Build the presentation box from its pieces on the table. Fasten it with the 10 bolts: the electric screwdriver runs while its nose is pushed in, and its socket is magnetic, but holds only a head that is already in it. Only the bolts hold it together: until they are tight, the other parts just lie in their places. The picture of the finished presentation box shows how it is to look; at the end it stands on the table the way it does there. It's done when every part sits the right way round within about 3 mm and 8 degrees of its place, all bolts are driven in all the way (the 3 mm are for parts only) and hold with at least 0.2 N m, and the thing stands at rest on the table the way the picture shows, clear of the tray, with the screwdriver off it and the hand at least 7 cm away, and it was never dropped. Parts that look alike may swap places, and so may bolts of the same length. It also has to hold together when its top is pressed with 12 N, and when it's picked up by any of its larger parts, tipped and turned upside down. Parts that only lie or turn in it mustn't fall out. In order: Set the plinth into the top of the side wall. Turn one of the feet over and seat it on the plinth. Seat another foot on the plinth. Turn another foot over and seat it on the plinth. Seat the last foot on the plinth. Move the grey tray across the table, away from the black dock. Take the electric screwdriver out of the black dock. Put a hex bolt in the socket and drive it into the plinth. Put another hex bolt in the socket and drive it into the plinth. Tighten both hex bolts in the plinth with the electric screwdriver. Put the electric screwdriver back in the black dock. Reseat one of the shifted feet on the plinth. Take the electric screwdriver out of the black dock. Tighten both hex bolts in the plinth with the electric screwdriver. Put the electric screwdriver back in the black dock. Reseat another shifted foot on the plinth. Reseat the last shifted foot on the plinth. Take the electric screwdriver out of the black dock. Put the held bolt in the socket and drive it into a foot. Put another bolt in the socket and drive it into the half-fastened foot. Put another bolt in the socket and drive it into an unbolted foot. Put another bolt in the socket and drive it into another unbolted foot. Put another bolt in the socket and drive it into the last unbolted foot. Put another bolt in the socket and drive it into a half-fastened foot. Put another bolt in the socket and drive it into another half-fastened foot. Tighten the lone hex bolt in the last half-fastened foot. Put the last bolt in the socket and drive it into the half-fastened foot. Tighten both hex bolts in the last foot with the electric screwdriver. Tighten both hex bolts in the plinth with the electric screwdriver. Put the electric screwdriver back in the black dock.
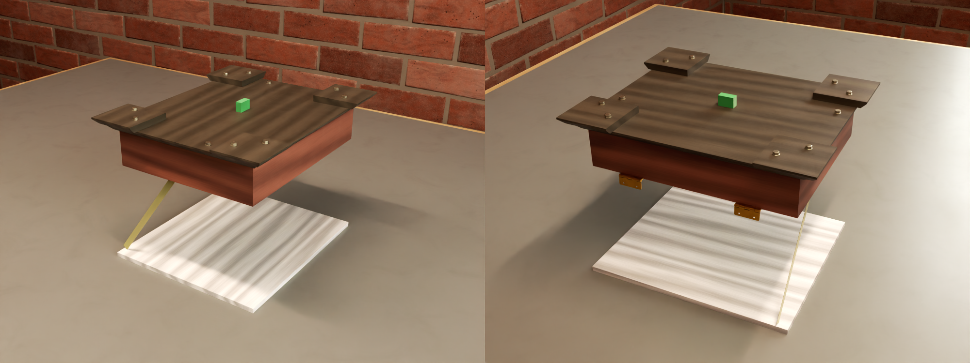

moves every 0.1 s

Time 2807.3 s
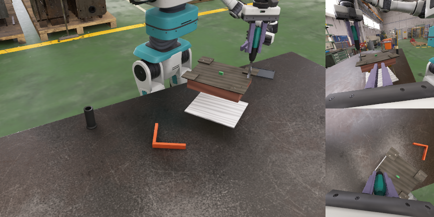C537 R591627512500600490400500508027e516563519 L596648565431514429428500569013e611638682

R498499502501532500500e506496506
R498499502501532501500
R498499502501533501500
R499499501501533500500
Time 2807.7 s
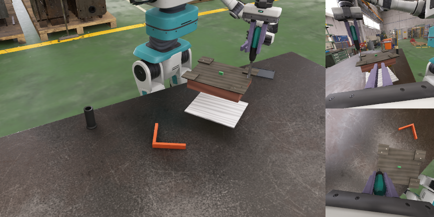C537 R590627512495600492416501555027e518562521 L596648565431514429428500569013e611638682

R499500501501532500500
R500500502501523501500
hold
hold
